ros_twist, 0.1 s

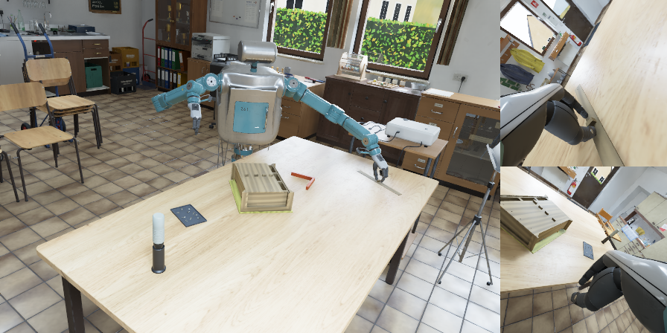R 430 -328 218, 0 0 -100, 100 0 0, 9, tips 15 29 124, 15 64 126, 6 43 74. L 546 672 22, 2 16 -99, -94 -32 -7, 11, tips 15 -29 124, 15 -65 125, 7 -44 75. Base. Camera 2228 -407 841, -90 19 -40, 16 98 10

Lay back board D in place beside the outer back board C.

right_twist: {linear: {x: 0.000, y: 0.000, z: 0.000}, angular: {x: 0.00, y: 0.00, z: 0.00}}
right_gripper: {position: 0.010}
right_thumb: {thumb_x: 0.000, thumb_y: 0.000, thumb_z: 0.000}
right_index: {index_x: 0.000, index_y: 0.000, index_z: 0.000}
right_middle: {middle_x: 0.000, middle_y: 0.000, middle_z: 0.000}
left_twist: {linear: {x: 0.001, y: -0.010, z: -0.005}, angular: {x: 0.00, y: 0.00, z: 0.00}}
left_gripper: {position: 0.009}
left_thumb: {thumb_x: 0.003, thumb_y: -0.034, thumb_z: -0.002}
left_index: {index_x: 0.000, index_y: 0.016, index_z: 0.000}
left_middle: {middle_x: 0.000, middle_y: 0.000, middle_z: 0.000}
cmd_vel: {linear: {x: 0.000, y: 0.000}, angular: {z: 0.00}}
